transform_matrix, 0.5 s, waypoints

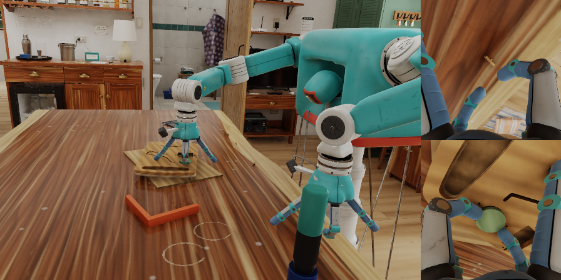R 521 -1 795, 0 0 -100, -11 -99 0, 32, tips 0 -23 111, 88 0 115, 0 22 112, -89 0 114. L 272 415 812, 0 0 -100, -16 -99 0, 25, tips 0 20 111, 97 0 108, 0 -19 111, -96 0 108. Base. Camera 577 951 1166, -13 -94 -30, -99 12 5
right matrix: 0.994 -0.113 0.000 0.521 -0.113 -0.994 -0.002 -0.001 0.000 0.002 -1.000 0.795; gripper: 0.032; thumb: 0.000 -0.023 0.111; index: 0.088 0.000 0.115; middle: 0.000 0.022 0.112; ring: -0.089 0.000 0.114
left matrix: 0.987 -0.159 -0.002 0.272 -0.159 -0.987 0.000 0.415 -0.002 0.000 -1.000 0.812; gripper: 0.025; thumb: 0.000 0.020 0.111; index: 0.097 0.000 0.108; middle: 0.000 -0.019 0.111; ring: -0.096 0.000 0.108
base: 0.000 0.000 0.000

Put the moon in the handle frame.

right matrix: 0.994 -0.113 0.000 0.521 -0.113 -0.994 -0.002 0.001 0.001 0.001 -1.000 0.793; gripper: 0.017; thumb: 0.000 -0.020 0.110; index: 0.090 0.000 0.114; middle: 0.000 0.019 0.110; ring: -0.090 0.000 0.114
